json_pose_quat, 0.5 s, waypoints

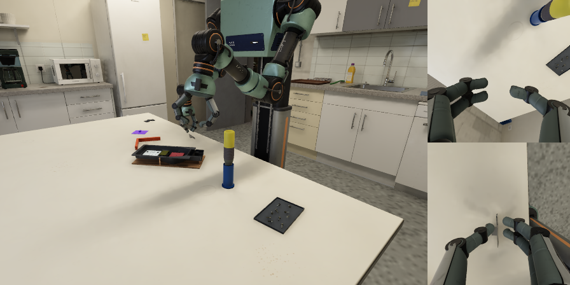R 202 -346 803, -9 1 -100, -99 11 9, 14, tips 0 -16 146, 12 15 147, -12 15 147. L 568 237 1027, 26 2 -97, -65 74 -16, 32, tips 0 26 130, 12 -24 131, -12 -24 131. Base. Camera 941 791 1221, -59 -73 -35, -78 63 0
{"right": {"position": [0.202, -0.346, 0.803], "rotation": [0.031, 0.666, -0.745, -0.035], "gripper": 0.014, "thumb": [0.000, -0.016, 0.146], "index": [0.012, 0.015, 0.147], "middle": [-0.012, 0.015, 0.147]}, "left": {"position": [0.568, 0.237, 1.027], "rotation": [0.126, -0.355, 0.925, -0.036], "gripper": 0.032, "thumb": [0.000, 0.026, 0.130], "index": [0.012, -0.024, 0.131], "middle": [-0.012, -0.024, 0.131]}, "base": [0.000, 0.000, 0.000]}

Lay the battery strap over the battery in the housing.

{"right": {"position": [0.201, -0.349, 0.774], "rotation": [0.026, 0.657, -0.752, -0.033], "middle": [-0.012, 0.014, 0.147]}, "left": {"rotation": [0.125, -0.356, 0.925, -0.036], "gripper": 0.033, "middle": [-0.012, -0.024, 0.130]}}
